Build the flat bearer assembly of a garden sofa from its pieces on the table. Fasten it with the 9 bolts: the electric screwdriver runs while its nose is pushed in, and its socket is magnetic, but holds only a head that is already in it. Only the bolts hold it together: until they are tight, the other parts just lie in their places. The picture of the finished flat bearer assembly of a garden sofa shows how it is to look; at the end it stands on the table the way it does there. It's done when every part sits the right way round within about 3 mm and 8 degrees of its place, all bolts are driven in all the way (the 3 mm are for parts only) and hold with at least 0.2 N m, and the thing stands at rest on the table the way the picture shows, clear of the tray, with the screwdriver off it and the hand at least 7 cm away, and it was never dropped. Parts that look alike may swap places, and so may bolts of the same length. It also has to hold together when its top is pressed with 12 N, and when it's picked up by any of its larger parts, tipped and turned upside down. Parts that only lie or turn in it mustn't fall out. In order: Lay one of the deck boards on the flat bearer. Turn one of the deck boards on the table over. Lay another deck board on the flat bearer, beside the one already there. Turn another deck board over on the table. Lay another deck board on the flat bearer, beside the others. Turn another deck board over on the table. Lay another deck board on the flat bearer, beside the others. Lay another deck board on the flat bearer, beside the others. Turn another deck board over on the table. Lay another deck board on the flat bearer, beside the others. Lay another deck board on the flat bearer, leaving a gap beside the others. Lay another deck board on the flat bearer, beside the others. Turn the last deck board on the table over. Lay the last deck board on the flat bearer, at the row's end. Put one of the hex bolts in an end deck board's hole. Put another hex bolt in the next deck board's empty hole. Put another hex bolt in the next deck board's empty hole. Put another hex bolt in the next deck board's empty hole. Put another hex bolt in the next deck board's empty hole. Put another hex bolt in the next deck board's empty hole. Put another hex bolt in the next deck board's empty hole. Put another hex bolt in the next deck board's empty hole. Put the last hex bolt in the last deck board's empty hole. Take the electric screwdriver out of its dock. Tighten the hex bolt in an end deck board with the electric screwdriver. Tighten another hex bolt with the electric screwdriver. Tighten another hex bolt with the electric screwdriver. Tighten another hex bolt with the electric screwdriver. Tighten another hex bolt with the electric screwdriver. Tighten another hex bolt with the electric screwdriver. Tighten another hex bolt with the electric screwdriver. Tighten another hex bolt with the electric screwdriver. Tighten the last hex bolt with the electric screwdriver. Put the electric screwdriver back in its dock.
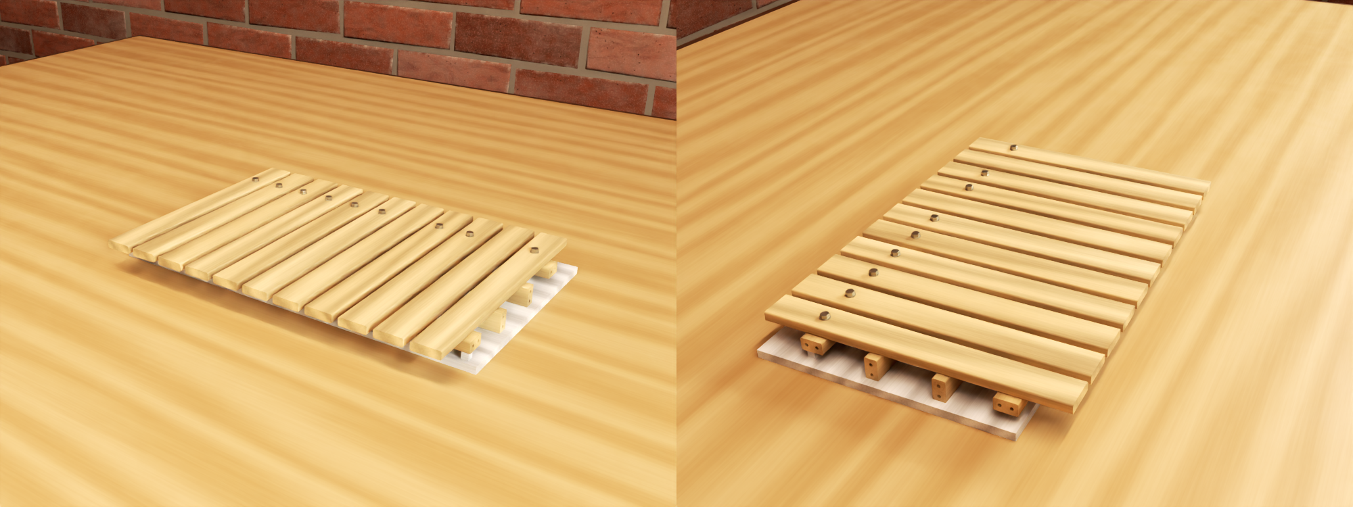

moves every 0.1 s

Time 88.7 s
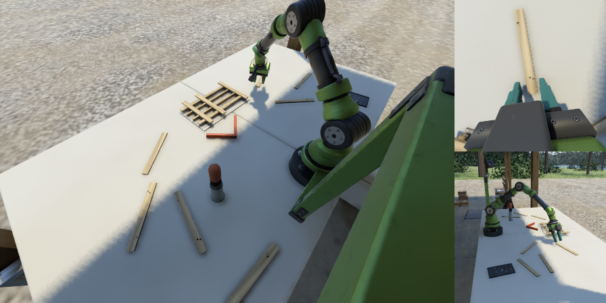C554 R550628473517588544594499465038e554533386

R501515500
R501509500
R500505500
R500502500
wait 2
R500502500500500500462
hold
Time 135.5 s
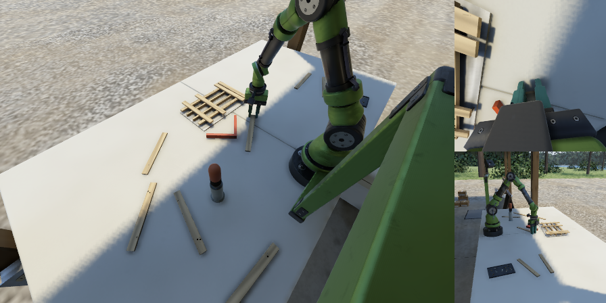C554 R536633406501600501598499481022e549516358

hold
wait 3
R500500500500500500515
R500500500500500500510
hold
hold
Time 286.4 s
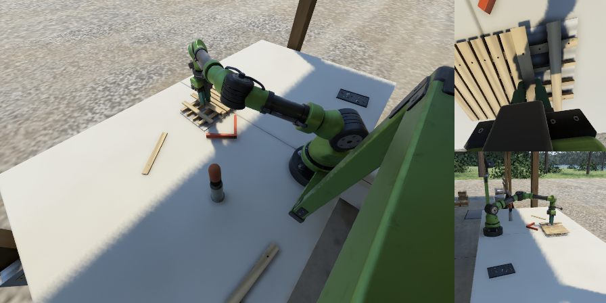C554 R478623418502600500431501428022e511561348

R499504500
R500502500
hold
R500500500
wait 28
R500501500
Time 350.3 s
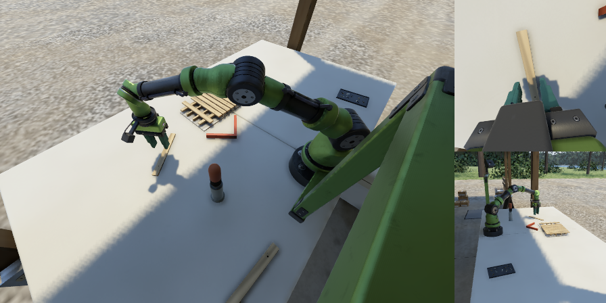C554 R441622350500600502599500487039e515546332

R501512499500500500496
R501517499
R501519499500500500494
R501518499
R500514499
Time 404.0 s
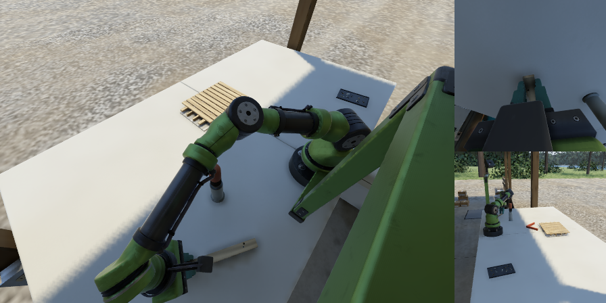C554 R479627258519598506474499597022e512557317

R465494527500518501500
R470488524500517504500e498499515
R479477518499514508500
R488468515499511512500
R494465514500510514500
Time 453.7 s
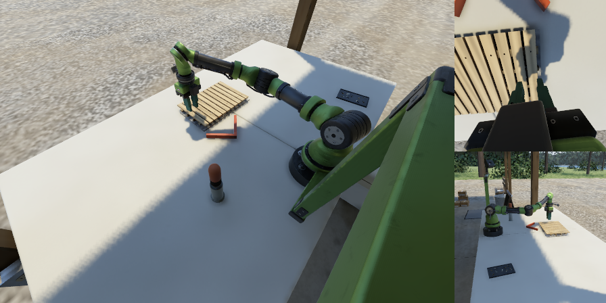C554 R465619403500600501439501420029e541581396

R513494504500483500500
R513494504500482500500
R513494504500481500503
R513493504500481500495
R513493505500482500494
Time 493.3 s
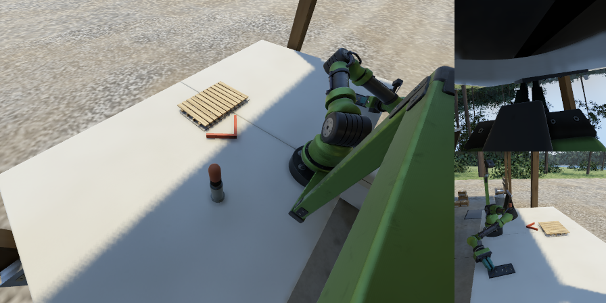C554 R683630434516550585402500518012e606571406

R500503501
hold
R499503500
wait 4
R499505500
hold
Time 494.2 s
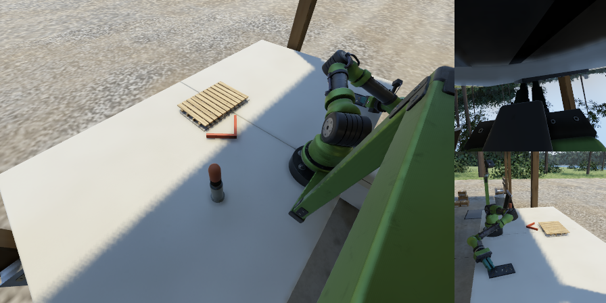C554 R683630435516549586402500518012e605572406

hold
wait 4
Re499505501
R499507499
Re498511501
R499508499
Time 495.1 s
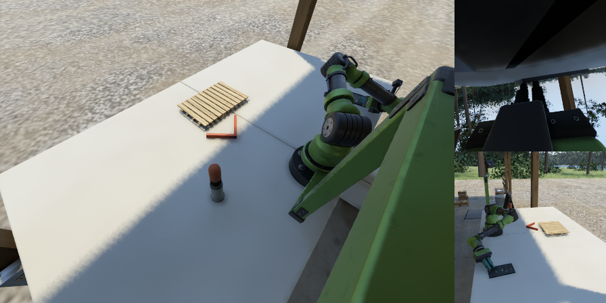C554 R683630435516548586402500518012e605574407

R499508499498500501500
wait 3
R498508499498500501488
hold
hold
R499508499
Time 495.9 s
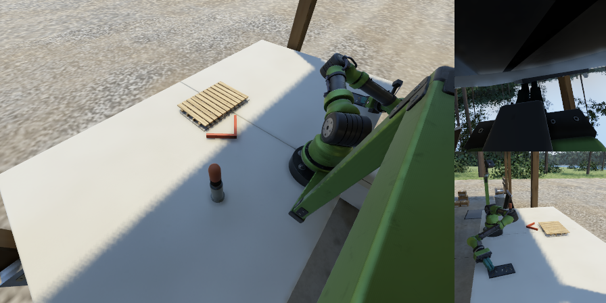C554 R683630435516548587402500518006e605575407

hold
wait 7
R499506500
R498502500
R494497501497501501500
R486489503496501501500
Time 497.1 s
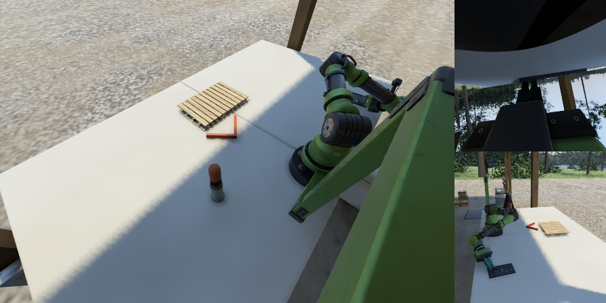C554 R681629435516550585402499519006e603574407

R476483506495502501500e467485505
R464485510493503501500
R455489512491504502500
R450491513490504503500e438486497
R448493512490503503500
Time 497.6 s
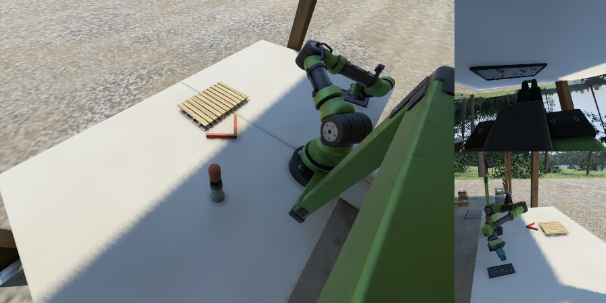C554 R659622440519563575403500525006e578565408

R447495510490501502500
R446495508490499502500e446491483
R446496507490498503500
R446496505491498503500
R446497504491498503500e456495474
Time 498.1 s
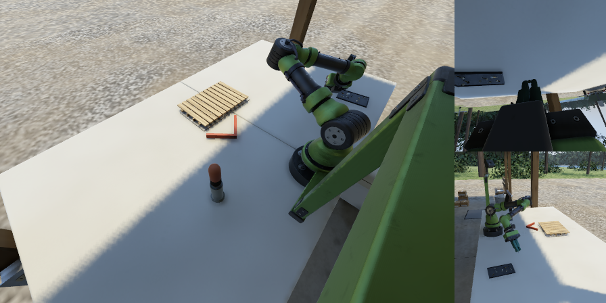C554 R630619443516576563403501523006e549560398

R447498503490498503500
R447498501490498502500
R447497499490498502500e465498469
R447498497490498503500
R446498496490498503500
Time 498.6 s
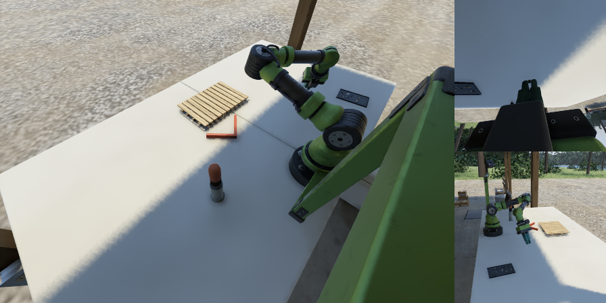C554 R605618443511586550402501520006e529559382

R445499494491498502500
R445499493491498502500e476503467
R445499492490498502500
R445498492490498502500
R444498490490498502500
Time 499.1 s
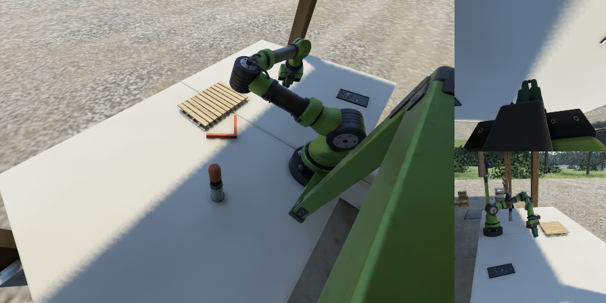C554 R576617439507593535401502517006e517559364

R445498488490498502500
R447499487490498502500e492500477
R448499487490498502500
R448499485490498502500
R448500483490498502500
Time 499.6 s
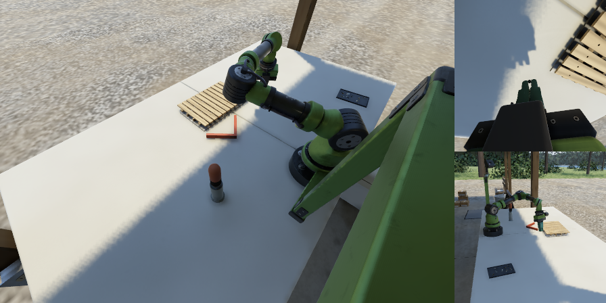C554 R544616431504599516401502513006e512558351

R449500482490498502500
R450500480490498502500
R450500478490498502500
R450501477489498501500
R452500476489498501500e499500493
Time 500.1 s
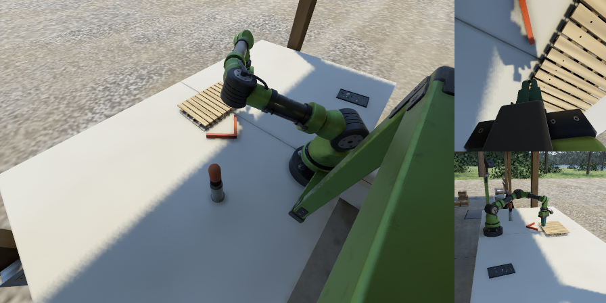C554 R517616420502600497400502509006e511556344

R453500475490498502500
R453500474490498502500
R453500473489498501500
R453501472489498501500
R454502471489498501500
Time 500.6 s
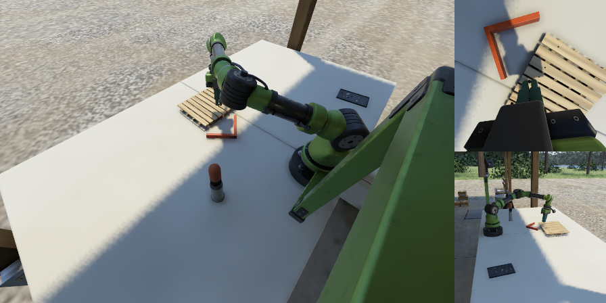C554 R495617407501598480400502506006e511556342

R457503470490498501500
R462505472491499501500
R470507479493499501500
R480509487
R490509495
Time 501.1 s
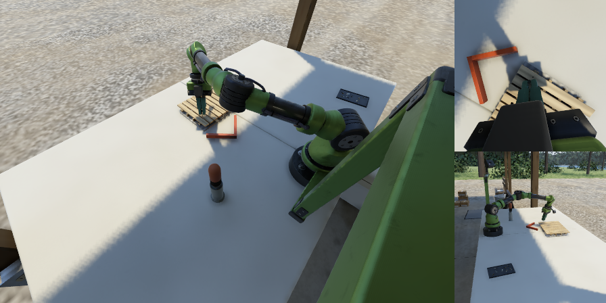C554 R476620394501594467400502503006e510560343

R497506499
R500503501
hold
hold
R500500501
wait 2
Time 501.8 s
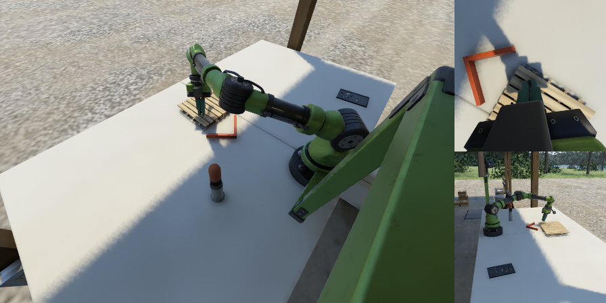C554 R476621394500595467400501503006e510561343

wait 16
R500501500
R499504500
R498506501
R498507501
R498505501
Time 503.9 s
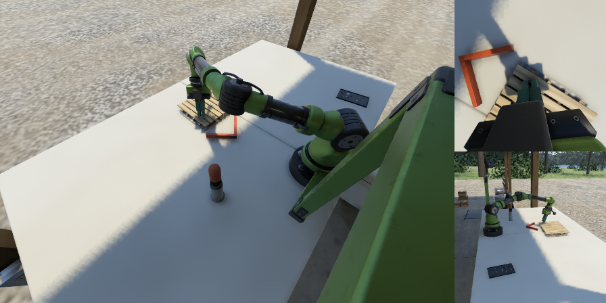C554 R475624395500595467400501503006e510562344

R499503500
R500502500
R500501500
hold
R500500499
R500501499
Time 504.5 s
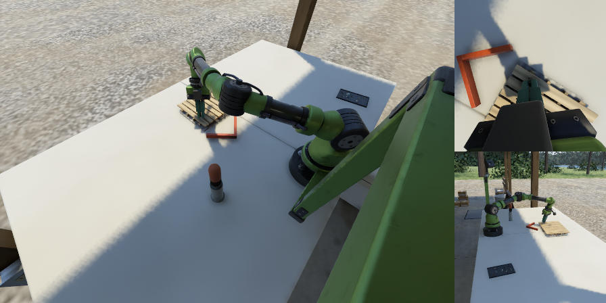C554 R475625395500595467400501503006e510563344

hold
hold
R500501500
R500502500
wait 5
R500501500500500500514
R500501500500500500505
hold
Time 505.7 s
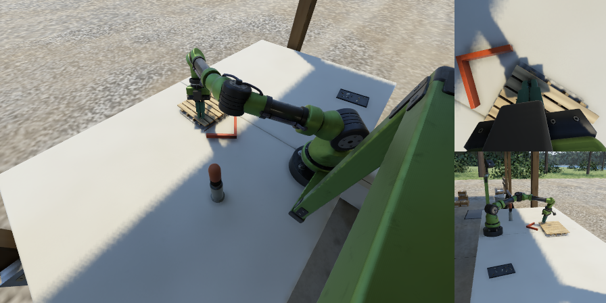C554 R475625394500594467400501503006e510563344

hold
hold
hold
hold
hold
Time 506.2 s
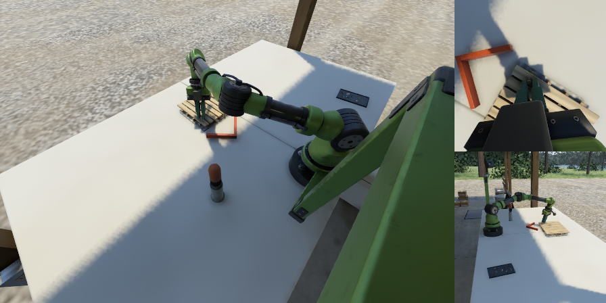C554 R475625394500594467400501503011e510563344

hold
hold
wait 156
R500498500
hold
R500498500
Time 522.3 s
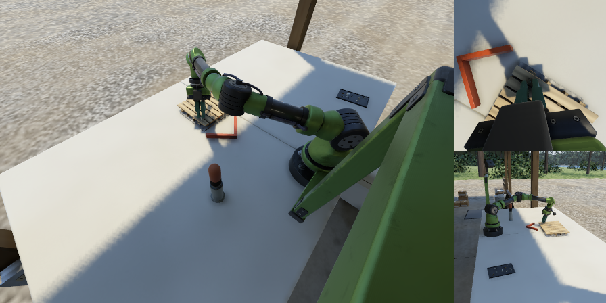C554 R475625394500594467400501503011e510563344

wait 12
R500500500500500500489
hold
hold
hold
hold
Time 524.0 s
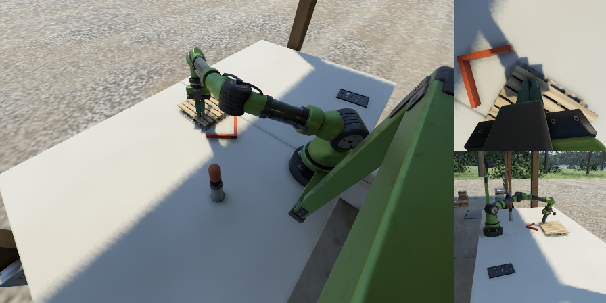C554 R475624394500594467400501503006e510563344

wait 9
R500499500
R500496499
R500492499
R500492499
R500494499
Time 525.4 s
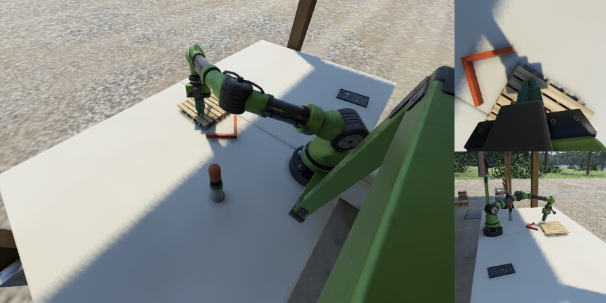C554 R475622394500594467400501503006e510561343

hold
hold
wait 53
R500503500
R500505500
R500507499
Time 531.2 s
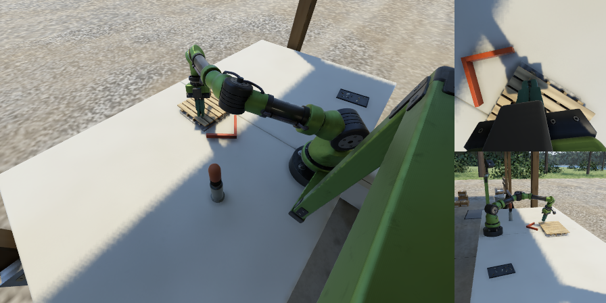C554 R475622394500594467400501503006e510562343

R499507499
R499505500
hold
R500501500
hold
hold
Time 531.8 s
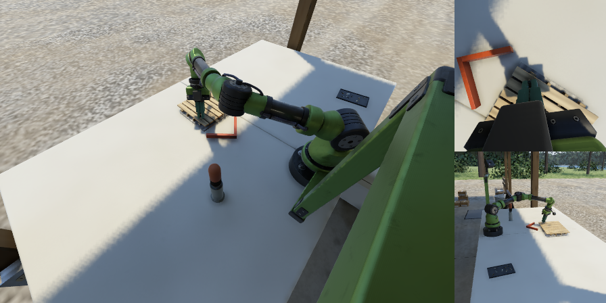C554 R475625394500594467400501503006e510563343

R500501499
R501501499
hold
R500501500
R499502500
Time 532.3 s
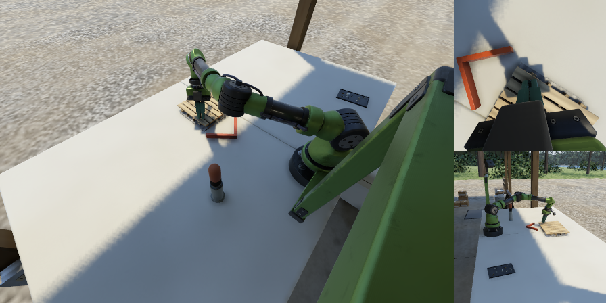C554 R475625393500595467400501503006e509563343

hold
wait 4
R500500500500500500514
R500500500500500500505
hold
hold
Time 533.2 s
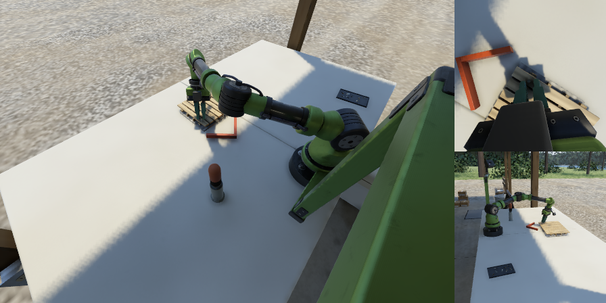C554 R475625393500594467400501503016e509563343

hold
hold
hold
hold
hold
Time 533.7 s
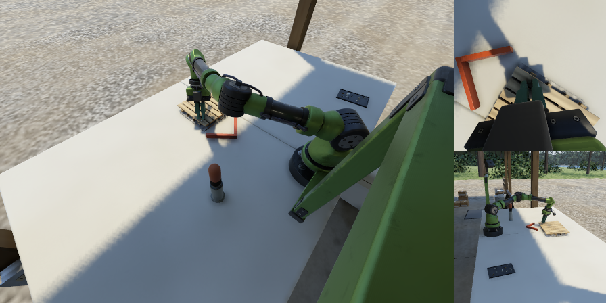C554 R475625393500594467400501503011e509563343

hold
hold
hold
hold
hold
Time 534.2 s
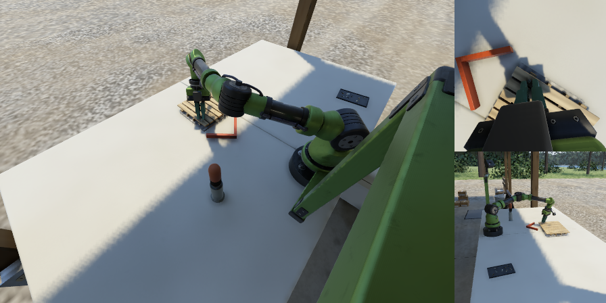C554 R475625393500594467400501503011e509563343

hold
hold
hold
hold
hold
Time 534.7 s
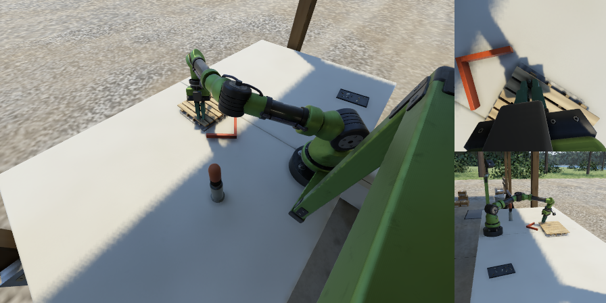C554 R475625393500594467400501503011e509563343

hold
hold
hold
hold
hold
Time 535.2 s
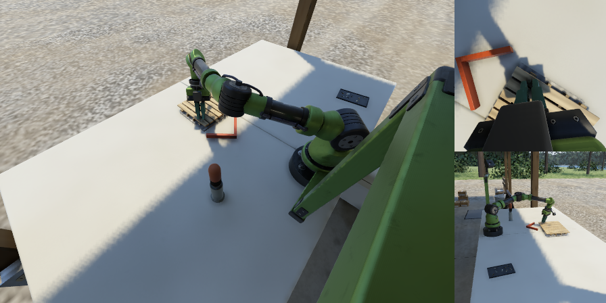C554 R475625393500594467400501503011e509563343

hold
hold
hold
hold
hold
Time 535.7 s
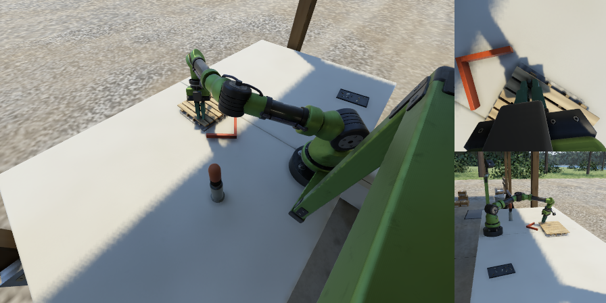C554 R475625393500594467400501503011e509563343

hold
hold
hold
hold
hold
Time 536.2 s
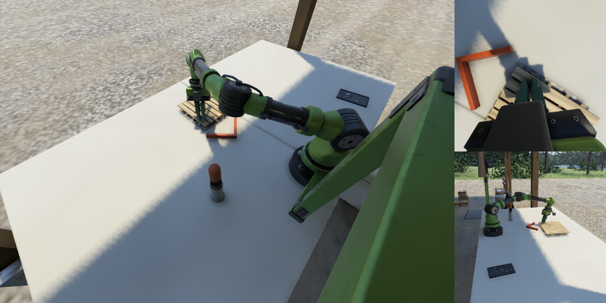C554 R475625394500594467400501503011e509563343

hold
hold
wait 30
R501496501
R503492503
R510489508503500500500e501495498
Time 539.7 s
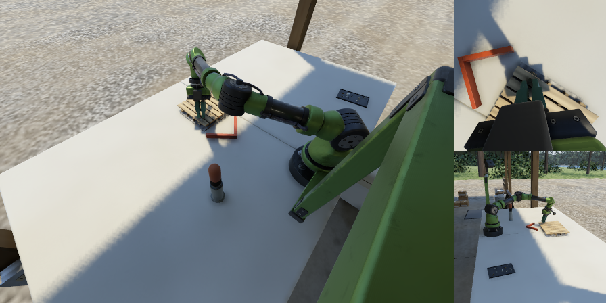C554 R476624394500594467400501503011e510562343

R519488514505500500504
R529489522507500500500
R536493529509499500500
R541496532511499500500
R543497532511500499500
